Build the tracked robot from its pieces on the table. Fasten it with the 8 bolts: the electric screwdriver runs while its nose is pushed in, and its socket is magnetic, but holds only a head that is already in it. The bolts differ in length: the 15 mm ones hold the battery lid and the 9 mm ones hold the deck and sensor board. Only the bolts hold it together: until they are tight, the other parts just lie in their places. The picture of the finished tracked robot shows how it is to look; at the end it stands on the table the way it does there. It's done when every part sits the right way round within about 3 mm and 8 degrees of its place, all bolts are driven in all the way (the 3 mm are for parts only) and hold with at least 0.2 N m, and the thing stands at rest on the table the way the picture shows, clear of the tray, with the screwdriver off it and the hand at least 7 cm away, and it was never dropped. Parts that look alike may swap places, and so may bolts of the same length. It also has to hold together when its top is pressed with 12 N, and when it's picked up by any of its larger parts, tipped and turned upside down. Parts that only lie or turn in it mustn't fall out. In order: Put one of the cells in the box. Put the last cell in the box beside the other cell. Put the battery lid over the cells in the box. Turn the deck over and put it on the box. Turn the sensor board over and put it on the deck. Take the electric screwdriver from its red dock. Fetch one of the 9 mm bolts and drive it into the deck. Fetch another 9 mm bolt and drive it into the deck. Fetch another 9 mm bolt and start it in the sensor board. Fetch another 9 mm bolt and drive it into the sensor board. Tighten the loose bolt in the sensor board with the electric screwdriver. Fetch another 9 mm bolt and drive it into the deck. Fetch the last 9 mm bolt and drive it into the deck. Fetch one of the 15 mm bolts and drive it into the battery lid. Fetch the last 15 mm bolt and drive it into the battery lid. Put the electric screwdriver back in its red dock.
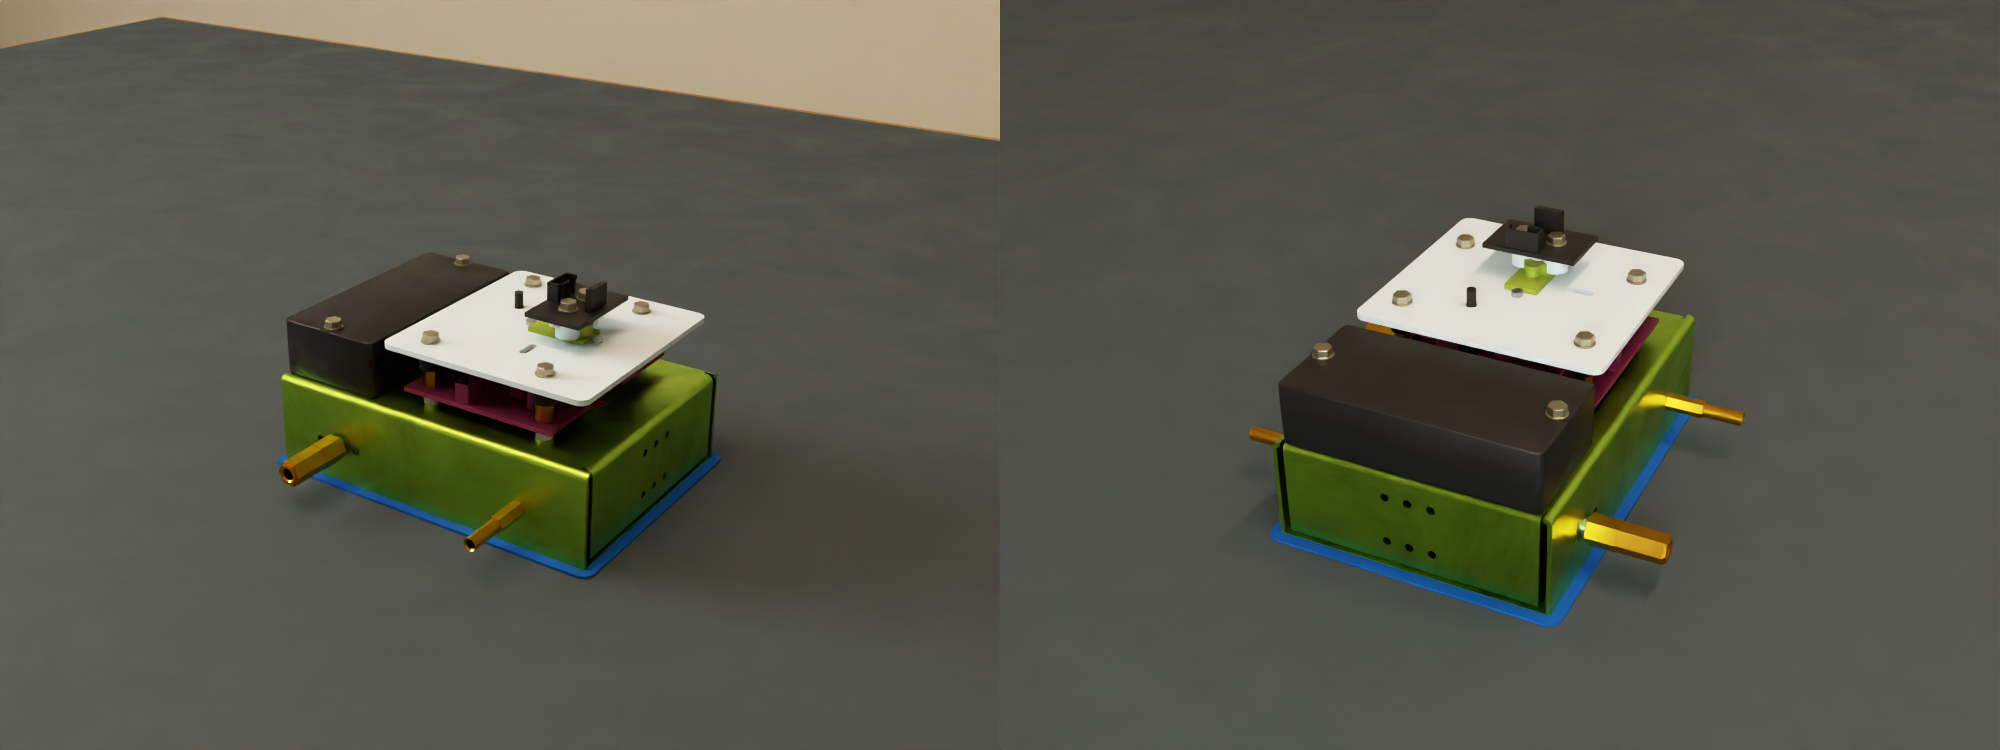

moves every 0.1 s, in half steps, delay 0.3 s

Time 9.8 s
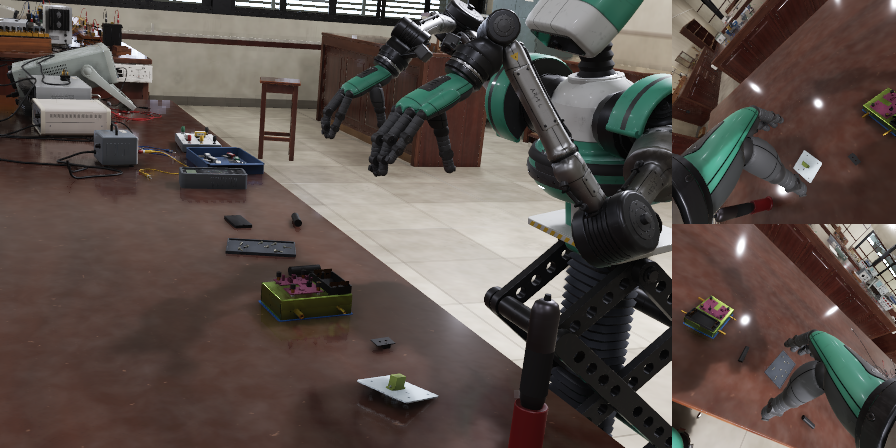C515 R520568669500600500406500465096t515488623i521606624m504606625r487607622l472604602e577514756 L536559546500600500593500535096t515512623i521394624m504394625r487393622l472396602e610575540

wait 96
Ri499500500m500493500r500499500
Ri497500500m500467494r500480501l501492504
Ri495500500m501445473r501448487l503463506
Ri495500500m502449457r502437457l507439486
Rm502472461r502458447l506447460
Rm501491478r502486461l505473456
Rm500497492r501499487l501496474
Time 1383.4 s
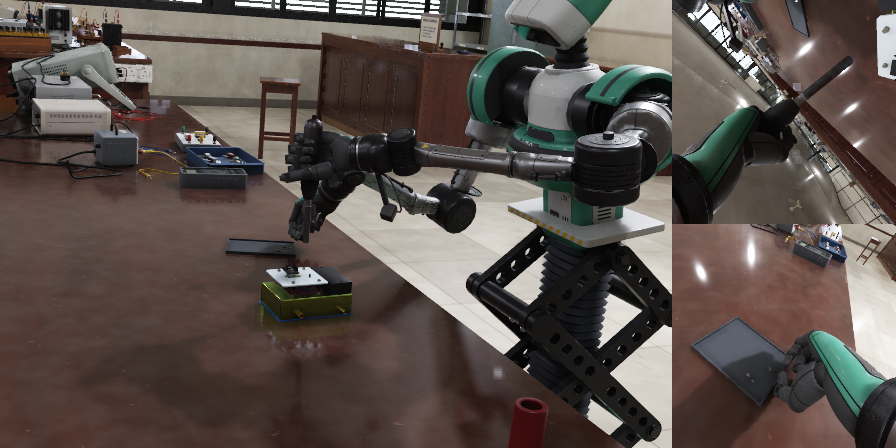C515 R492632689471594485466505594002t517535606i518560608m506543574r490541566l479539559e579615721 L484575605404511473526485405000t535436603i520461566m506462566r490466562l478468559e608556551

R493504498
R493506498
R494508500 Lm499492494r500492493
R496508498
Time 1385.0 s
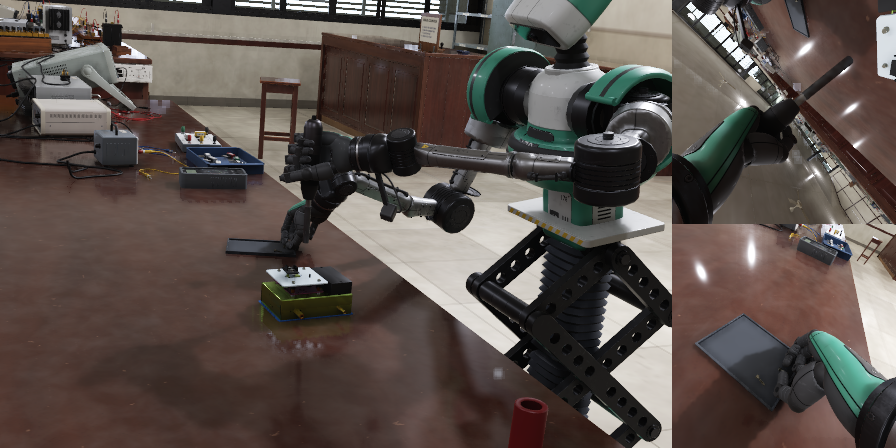C515 R488637688471594485466505594001t517535606i518559608m506543574r490541566l479539559e578615720 L484575605404511473526485405000t535436603i520461566m505462566r491466562l478468559e608556551

Rt500502500i500498500
R501500501t500500499i500498499m500500499
R503502500t500502499i500497499m500500497r500500497l500500498
Ri500497499
R500502500m500500497r500500497l501500497 Lr499492493
Rt500501500m500500497r500500497
Rt500501499i500499500m500500497r500500497l500500498
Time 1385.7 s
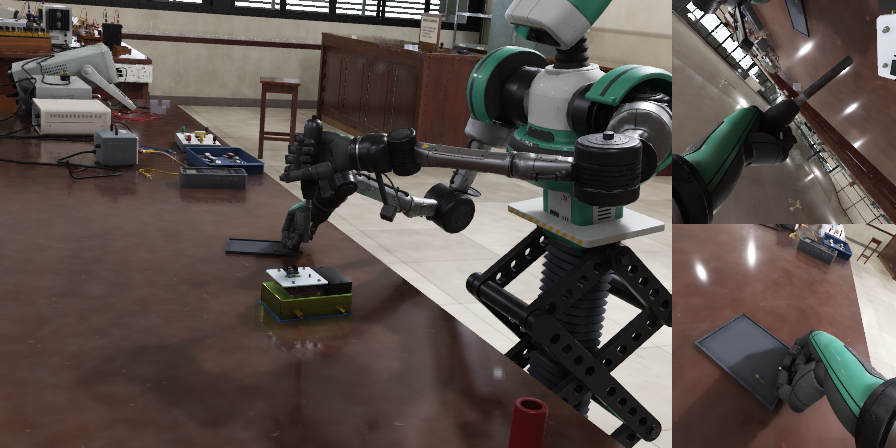C515 R488637688471594485466505594000t517536606i519557607m506543573r490541565l479539559e578615720 L484575605404511473526485405000t535436603i520461566m505462566r490466562l478468559e608556551

Rt500500501i500502502m500500502r500499503l500500502
Ri499503502m500500502r500499503 Li500494491m500492494
R501502499r500499503l500500503
Rt500502501i500498502m500500504r500501502l500500502
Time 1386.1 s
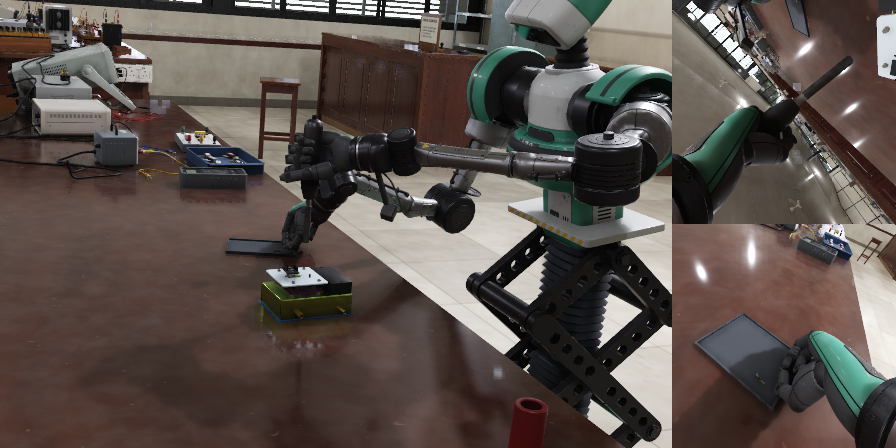C515 R488638688471594485466505594000t518538605i519555606m506543569r490541561l479539556e578615720 L484575605404511473526485405000t535436603i520461566m505462566r490466562l478468559e608556551

R501504501t500504500i500497501 Ll500490489
Rt500504500i501496501
R500502500t500500499i500499500 Lr500492493
R501502499t500502499i500498499m500501498r500500499l500500499
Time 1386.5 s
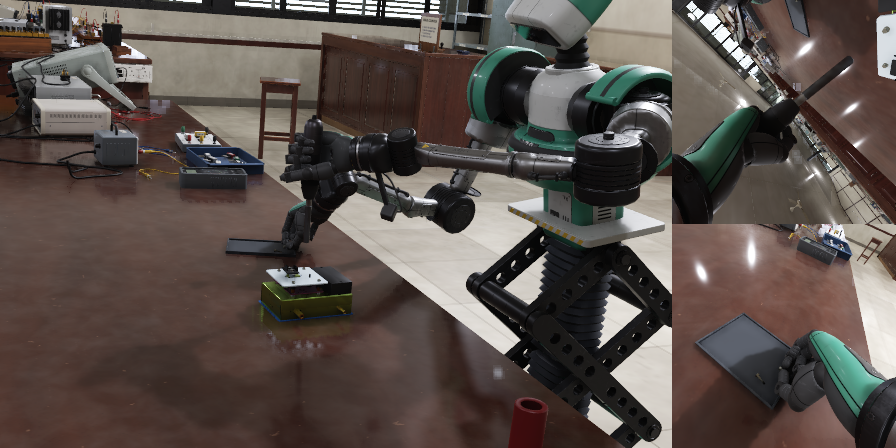C515 R488637688470594485466505594000t518538606i519555607m506543573r490540565l479539559e578615720 L484575605404511473526485405000t535436603i520461566m506462566r490466562l478468559e608556551

Rm500500497r500500497l500500497
Rm500500497 Li500494492
Rm500500497r500500497
Rm500500497r500500497l500501498
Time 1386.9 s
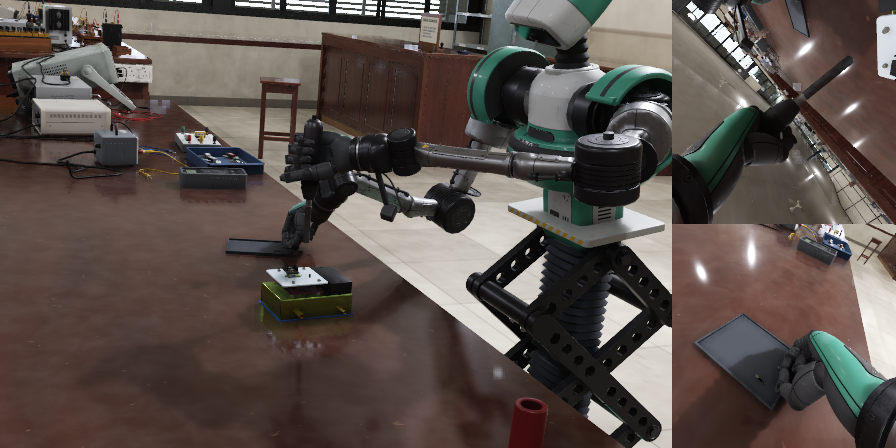C515 R488638688470594485466505594000t518540606i519553607m506543573r490541565l479539559e578615720 L484575605404511473526485405000t535436603i520461566m506462566r491466562l478468559e607556551

Rm500500497l500501498
Rm500500497r499501498l500501498 Lr499492492
Rr499501498
R500498500l500500499
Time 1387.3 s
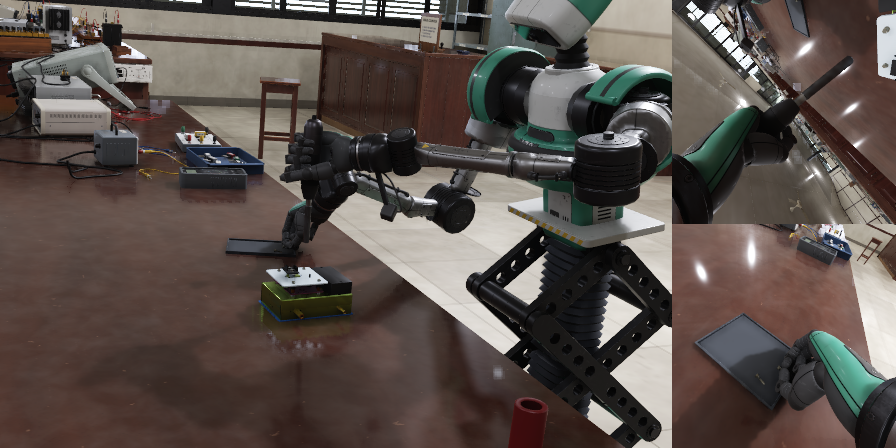C515 R488637688470594485466505594000t518540606i519553607m507543569r491541561l479540556e578615720 L484575605404511473526485405000t535436603i520461566m506462566r491466562l478468559e608556551

R500494500 Lr498492493l499491489
R501488501
R501482501
R501480501
R501482501r500500501
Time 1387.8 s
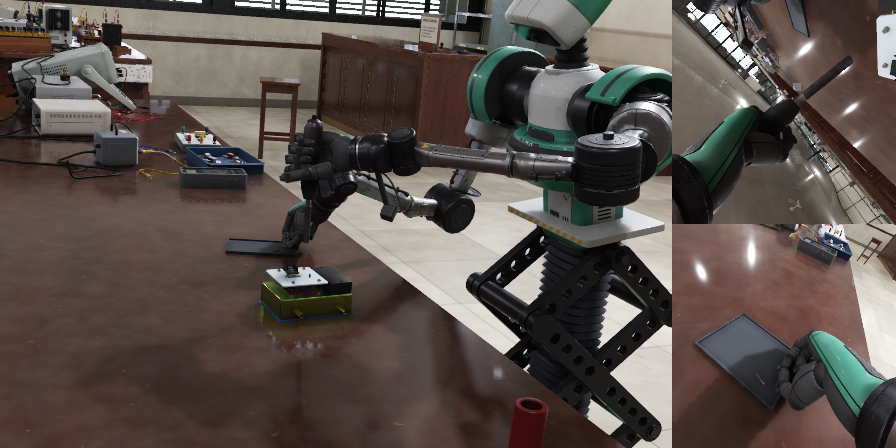C515 R488637688471594485466505594000t518540606i519553608m507544567r490541559l478540554e578615720 L484575605404511473526485405000t535436603i520461566m506462566r491466562l478468559e608556551

R501488501
R500494500 Ll500491488
hold
Lr499492492
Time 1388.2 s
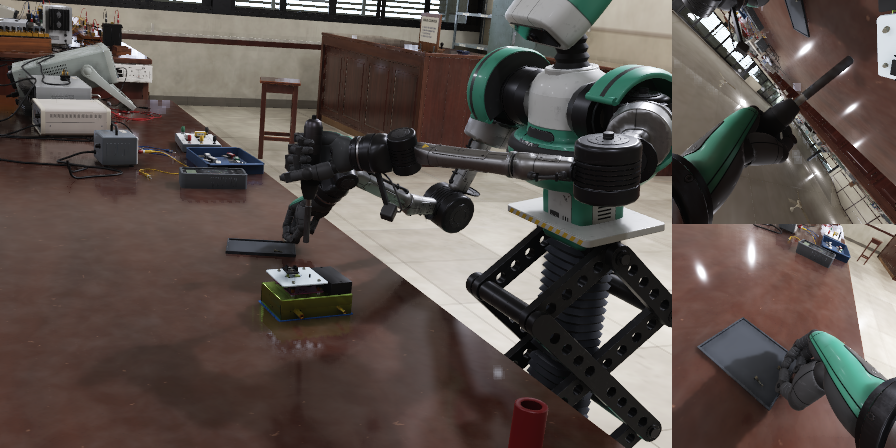C515 R488633688471594484466505594000t518540606i519553608m507544567r490541559l478540554e577614719 L484575605404511473526485405000t535436603i520461566m506462566r490466562l478468559e608556551

hold
hold
Li501494492
hold
Lr500492493
hold
hold
hold
hold
Li500494492r499492493
Lm500493493
hold
hold
hold
Lr498492493
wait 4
Lm499492494
hold
Lr499492493
hold
hold
Lm500492494
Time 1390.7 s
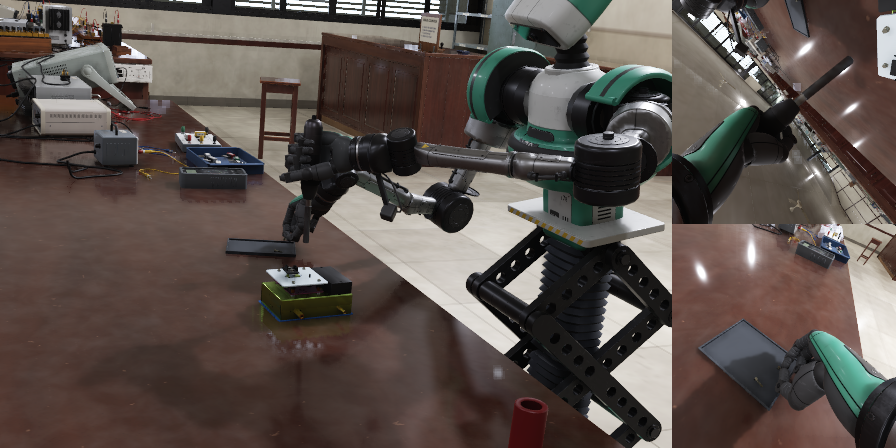C515 R488633688471594485466505594000t518540606i519553608m507544567r490541560l478540554e577614719 L484575605404511473526485405000t535436603i520461566m505462566r491466562l478468559e608556551

hold
hold
hold
hold
Lr500492493
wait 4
R501492501 L500494506
R500478503 L496488520
R499464501497498500500 L490478539r499492493
R499458496493494504500 L481466562
R500462492486490508500e499500514 L476454577
R499474490483484511500e504500534 L476450585
R499482490478482512500t500501499e510502540 L474446587r498492492
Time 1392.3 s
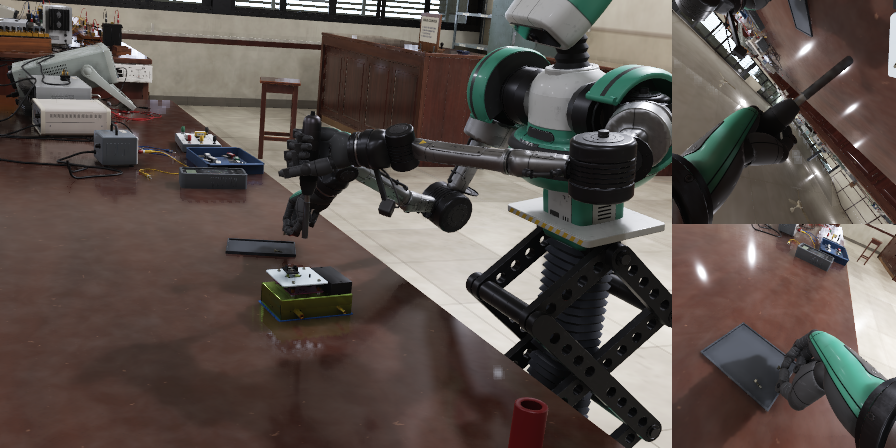C515 R488628688470594483465506594000t518540606i519553608m507544567r490541560l478540554e576614719 L483572610404511473526485405000t535436603i520461566m505462566r491466562l478468559e602554554

R499484487478482512500 L473446585
R499486487478482512500 L471446584
R499484487477480513500t500502499 L471442584
R498486489477480513500 L474448578r499492493
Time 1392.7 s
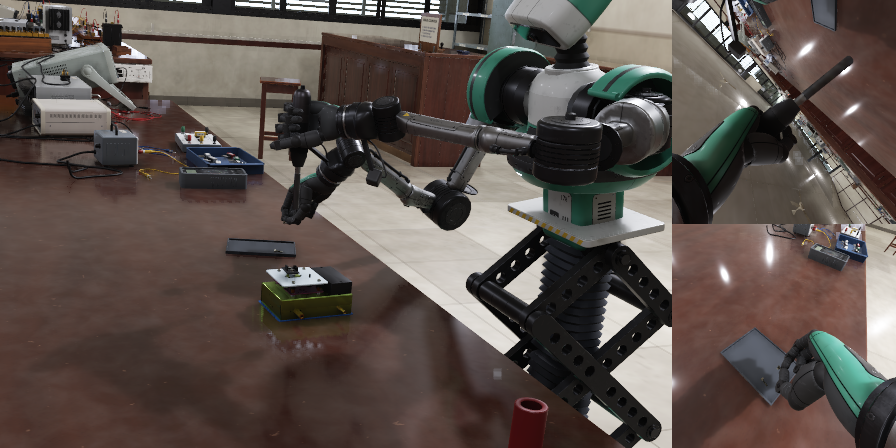C515 R488622685466588467454515588000t518540606i519553608m507544567r490541560l478540554e578614726 L476562628404511472526485405000t535436603i520461566m505462566r490466562l478468559e590549564

R498486489477482513500 L480464567
R499486487477482513500 L488484546
R499486487478482512500 L496508523
R499486487478482512500 L501520504l500490489
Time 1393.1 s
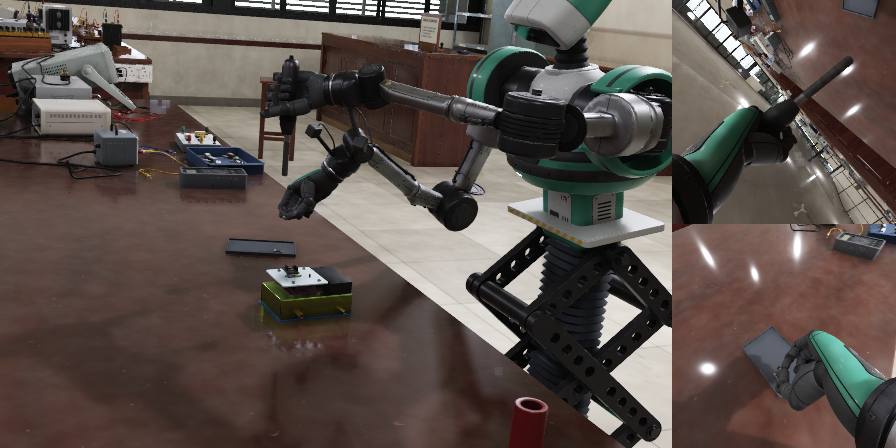C515 R487619682465578448441524577000t518540606i519553607m507544567r490541560l478540554e584616729 L470551645405511472526485405000t535436603i520461566m505462566r490466562l478468559e580543576

R499486487477480513500 L503516500
R498486489477480513500e519498523 L503502500
R498486489477482513500
R496486487478482512500
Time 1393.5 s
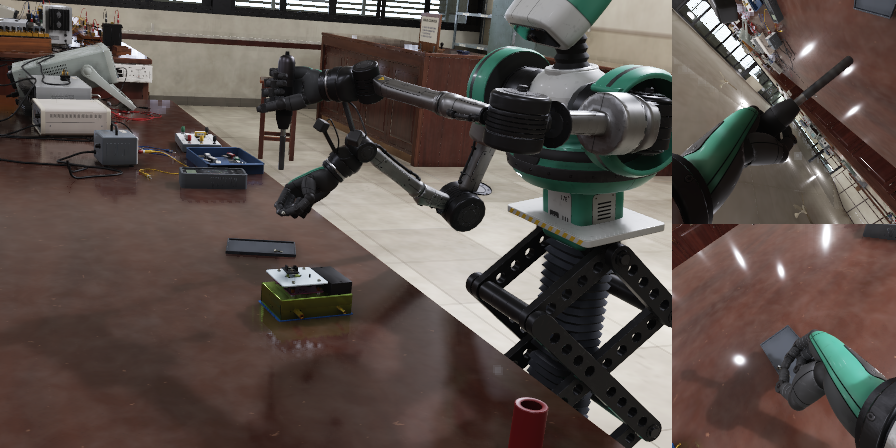C515 R487616678466565432429530564000t518540606i519553607m507544567r490541560l478540554e589616733 L469553649404511472526485405000t535436603i520461566m505462566r490466562l478468559e579545579

R498488486478482512500 Lm500493493
R498490486477482513500
R498488486477482513500 Ll500491488
R496486487478482512500
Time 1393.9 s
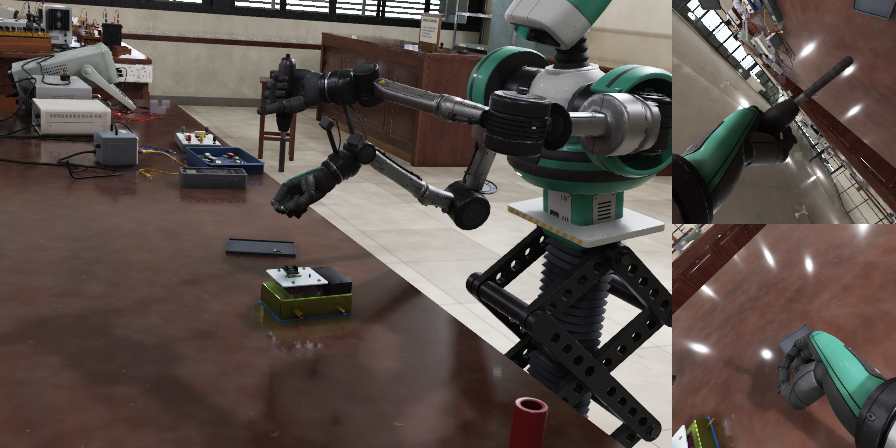C515 R486612675472550418418532548000t518540606i519553607m507544567r490541560l478540554e591616737 L469553650404510473526485405000t535436603i520461566m505462566r490466562l478468559e579545579

R496486487477482510500
R498486486475480512500
R498486486477480513500 Lm500492494r500492493
R496488487478482512500
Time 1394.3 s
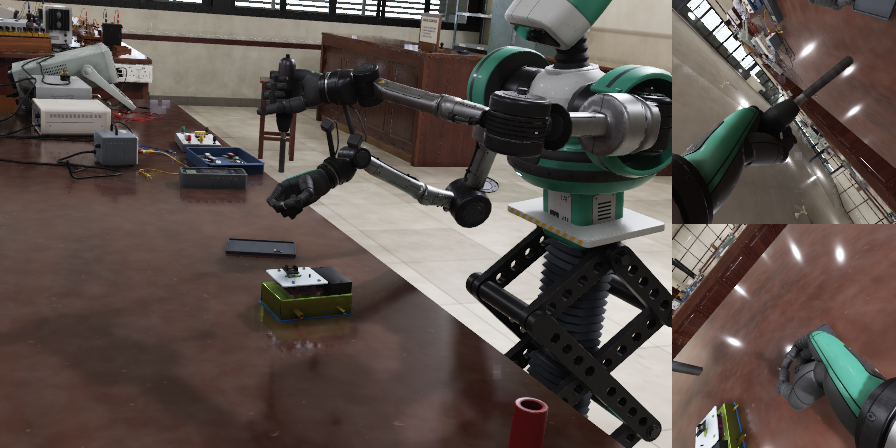C515 R485610672478536409411531533000t518540606i519553607m507544567r490541560l478540554e592615740 L469553649404511473526485405000t535436603i520461566m505462566r490466562l478468559e579545578

R495488486478482512500
R495488486477482513500
R495488486477482513500
R495488486478482512500
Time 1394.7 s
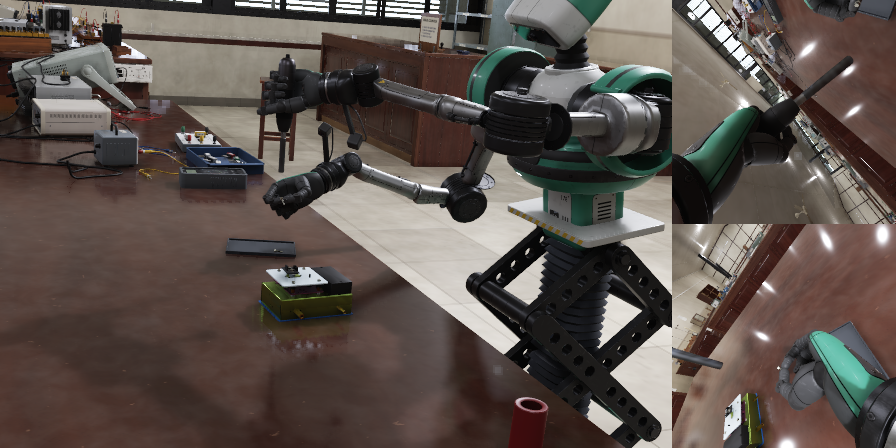C515 R485607668490518402405527515000t518540606i519553607m507544567r490541560l478540554e590613744 L469553649404511473526485405000t535436603i520461566m506462566r491466562l478468559e579545578

R495488486478482512500 Lr499492493
R496486484477482513500
R495486483477480513500
R495486483478480512500
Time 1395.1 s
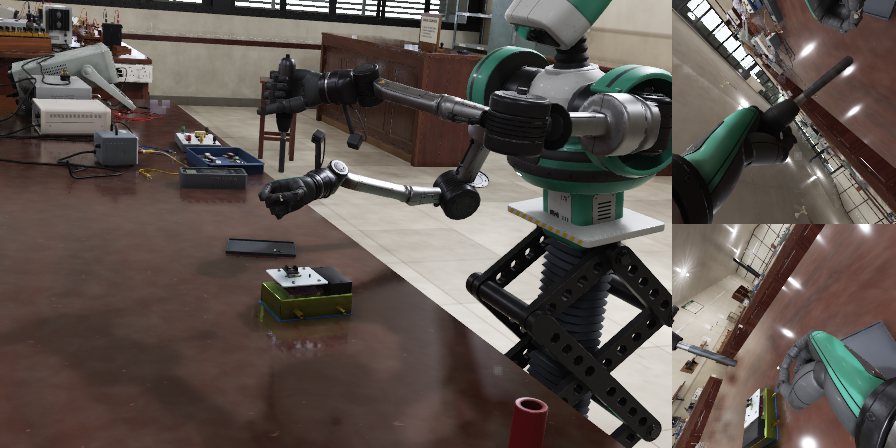C515 R484603665504500400402518496000t518540606i519553607m507544567r490541560l478540554e585613742 L469553649404511473526485405000t535436603i520461566m506462566r491466562l478468559e579545578

R495484483478482512500 Lr498492493
R498482477480484511500
R502478473486488508500
R505478470491494505500
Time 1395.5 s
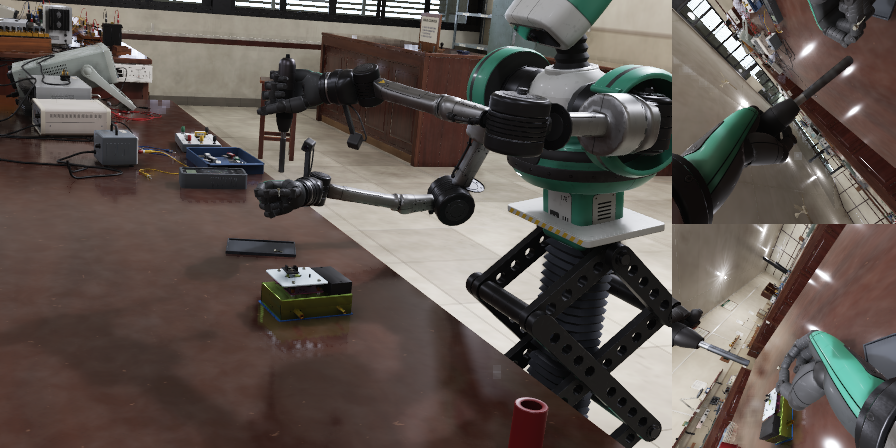C515 R483600661518484403402507480000t518540606i519553607m507544567r490541560l478540554e579614732 L469553649404511472526485405000t535436603i520461566m506462566r491466562l478468559e579545579

R508478471
R507480478
R506488489
R503496497
